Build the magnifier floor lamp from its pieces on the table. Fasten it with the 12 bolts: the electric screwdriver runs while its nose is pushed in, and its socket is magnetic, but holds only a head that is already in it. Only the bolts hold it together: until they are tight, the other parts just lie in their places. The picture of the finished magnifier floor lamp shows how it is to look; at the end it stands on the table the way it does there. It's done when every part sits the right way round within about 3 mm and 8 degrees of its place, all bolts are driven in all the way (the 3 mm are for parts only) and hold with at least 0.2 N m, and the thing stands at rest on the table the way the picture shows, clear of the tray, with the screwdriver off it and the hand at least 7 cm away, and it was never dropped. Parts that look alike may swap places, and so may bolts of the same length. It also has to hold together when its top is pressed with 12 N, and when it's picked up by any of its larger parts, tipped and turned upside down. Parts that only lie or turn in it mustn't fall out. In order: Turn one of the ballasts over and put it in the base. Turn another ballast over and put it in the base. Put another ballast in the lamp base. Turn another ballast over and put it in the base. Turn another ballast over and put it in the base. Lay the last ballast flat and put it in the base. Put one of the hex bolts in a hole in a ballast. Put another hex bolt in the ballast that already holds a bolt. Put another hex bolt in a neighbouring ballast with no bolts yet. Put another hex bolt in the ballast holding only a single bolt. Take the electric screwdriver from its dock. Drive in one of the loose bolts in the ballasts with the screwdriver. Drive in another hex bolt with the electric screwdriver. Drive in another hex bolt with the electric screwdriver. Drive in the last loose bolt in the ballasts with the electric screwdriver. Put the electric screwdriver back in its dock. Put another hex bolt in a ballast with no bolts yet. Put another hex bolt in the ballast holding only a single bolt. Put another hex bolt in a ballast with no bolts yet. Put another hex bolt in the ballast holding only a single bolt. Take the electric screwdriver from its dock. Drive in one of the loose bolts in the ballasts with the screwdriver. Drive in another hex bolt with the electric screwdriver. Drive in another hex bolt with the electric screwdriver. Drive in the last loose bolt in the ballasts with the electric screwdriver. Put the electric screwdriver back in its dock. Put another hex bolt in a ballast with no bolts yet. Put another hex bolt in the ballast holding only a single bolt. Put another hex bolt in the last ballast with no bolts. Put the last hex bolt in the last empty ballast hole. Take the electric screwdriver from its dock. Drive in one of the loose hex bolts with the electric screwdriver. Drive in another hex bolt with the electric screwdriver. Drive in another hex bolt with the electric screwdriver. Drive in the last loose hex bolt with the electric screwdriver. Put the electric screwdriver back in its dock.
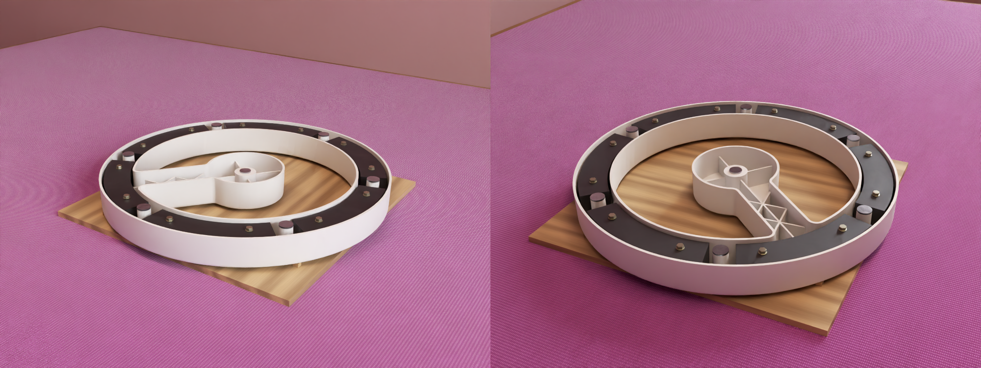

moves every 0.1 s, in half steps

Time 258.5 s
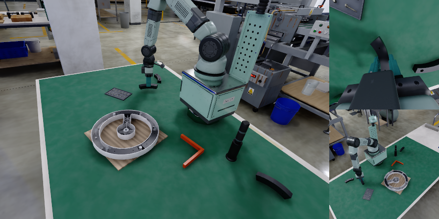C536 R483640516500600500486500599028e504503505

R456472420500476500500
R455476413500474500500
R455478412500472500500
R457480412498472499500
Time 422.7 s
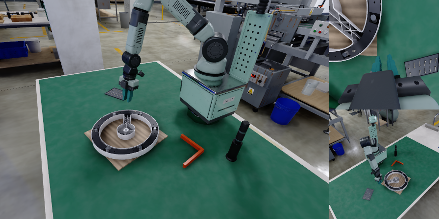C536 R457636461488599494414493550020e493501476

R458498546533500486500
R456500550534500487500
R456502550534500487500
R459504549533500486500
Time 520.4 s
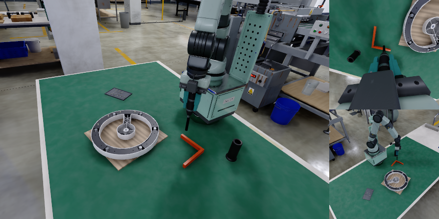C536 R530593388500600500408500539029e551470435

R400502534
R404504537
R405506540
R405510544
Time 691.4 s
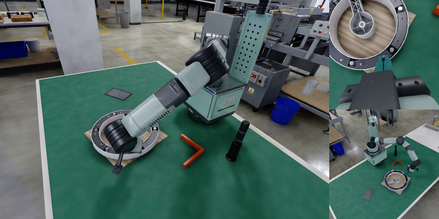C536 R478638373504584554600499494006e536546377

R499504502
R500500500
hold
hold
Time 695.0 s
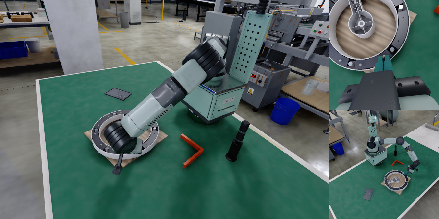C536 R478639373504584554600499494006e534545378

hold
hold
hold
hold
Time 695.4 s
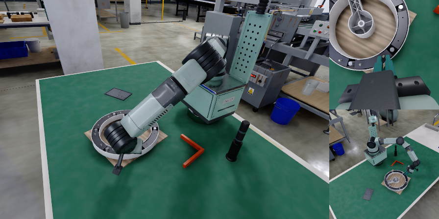C536 R478639373504584554600499494011e534545378

hold
hold
hold
hold
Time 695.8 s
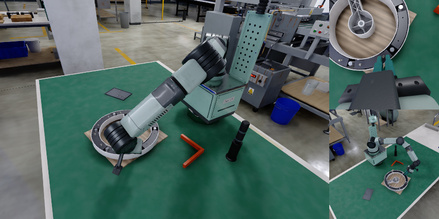C536 R478639373504584554600499494011e534545378

hold
hold
hold
hold
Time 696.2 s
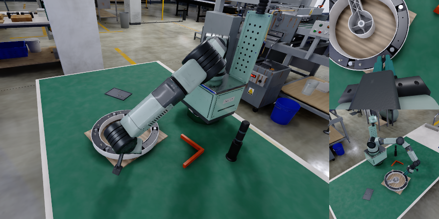C536 R478639373504584554600499494011e534545378

hold
hold
hold
hold
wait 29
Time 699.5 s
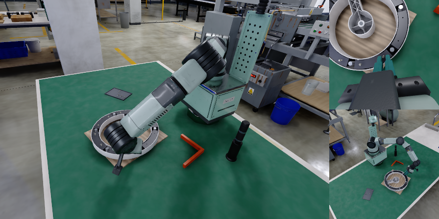C536 R478639373504584554600499494011e534545378

hold
hold
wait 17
R500502500
R500498500
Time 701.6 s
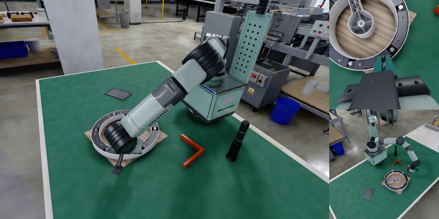C536 R478639373504584553600499494011e534545378

R506492500500498500505
R518480502498494499500
R532468501494490500506
R551456501491482501500
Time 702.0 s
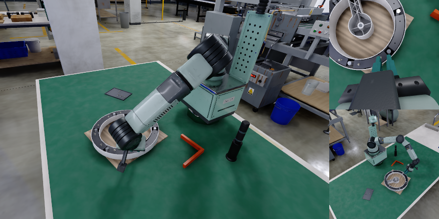C536 R482636374502586552600498498017e538538377

R569450504489476500504
R582448504487472500500
R588448504488470498504
R592450505486470497500
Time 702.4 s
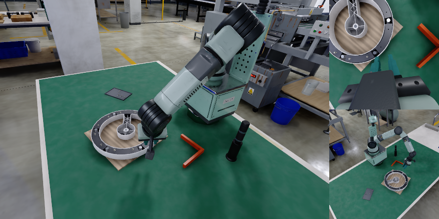C536 R498625374493590543598499518025e556519380

R593452506486470497504
R593454506487470495500
R594458504489470494505
R596458505488468493500
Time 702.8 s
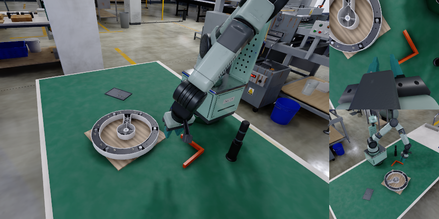C536 R519615375487594531592499540034e570500391

R594460504488468493504
R596462505488468491500
R587468506490472492500
R556480505493482495500e506466543
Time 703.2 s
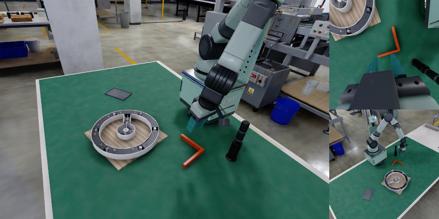C536 R539607376486597519580499561038e579487405

Re477482517
Re464490506
R503498499501500498504e466490507
R538488501495488496500
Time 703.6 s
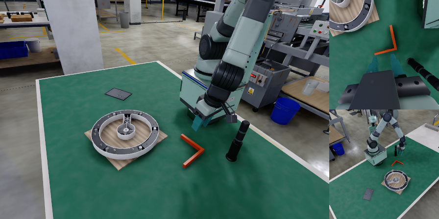C536 R541606377486597518578499563038e574484408

R571478502492476493500
R563482503494480494500e497474537
Re475486516
Re469494504
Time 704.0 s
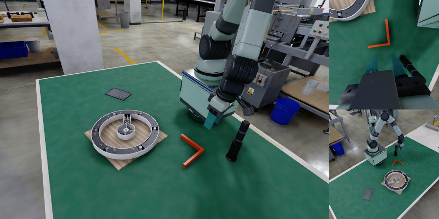C536 R552603377488598512570500572042e573479415

Re470496502
R523494500497492497505
R564484504494480494500
R597480508491470490507
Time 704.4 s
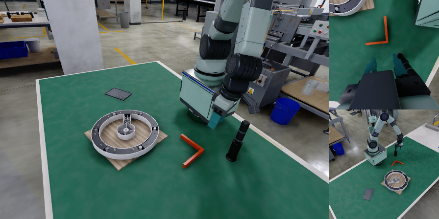C536 R558601377489599509565500576047e571477418

R607480509491466488500e509480539
R601482509492468487503
R586486508494474487500e495490519
R569492504495480490500
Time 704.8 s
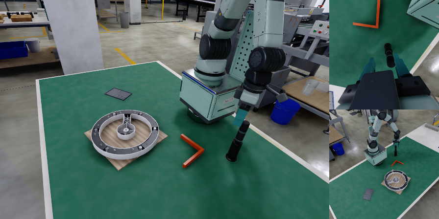C536 R579598379497600502546500589055e572473425

R546494502496486492500
R525496503499492496500
R508500501
R502500501500498500504
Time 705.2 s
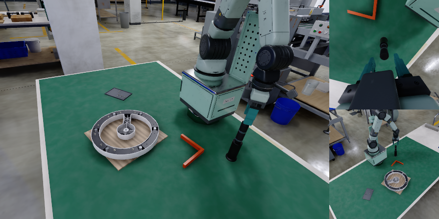C536 R586597379500600500539500592055e572473426

R500500500
hold
R500500500500500500497
hold
hold
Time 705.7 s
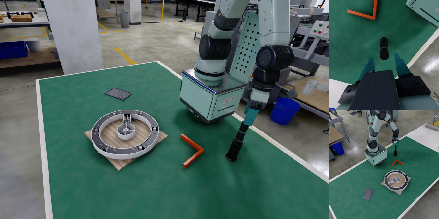C536 R586597379500600500539500592056e572473426

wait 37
R500502500
R500506500
R500512500
R500526500
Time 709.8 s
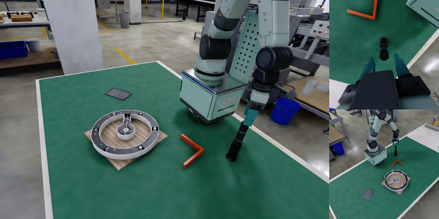C536 R586598379500600500539500592056e573473425

R501538498
R501550498
R500558500
R500562500
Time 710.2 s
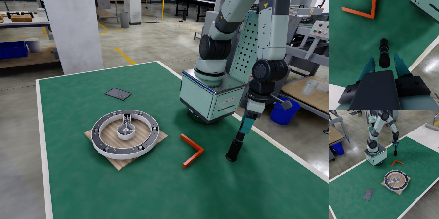C536 R586609379500600500539500592056e575478416

R500560500
R500552500
R500540500
R500526500
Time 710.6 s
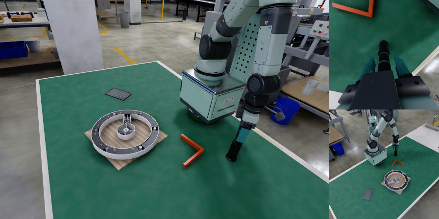C536 R586620379500600500539500592056e578485407

R500512500
R500504500
hold
hold
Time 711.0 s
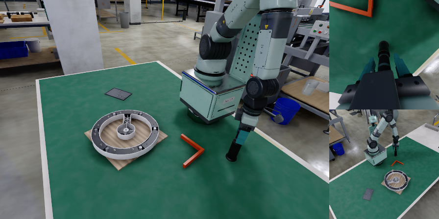C536 R586621379500600500539500592056e578486406

R500500500500500500460
R500500500500500500460
R500500500500500500460
R500500500500500500461
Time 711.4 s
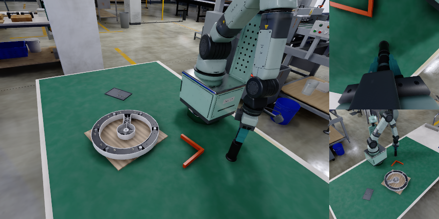C536 R586621379500600500539500592029e578486406

hold
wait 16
R499496502
R499488502
R500474500
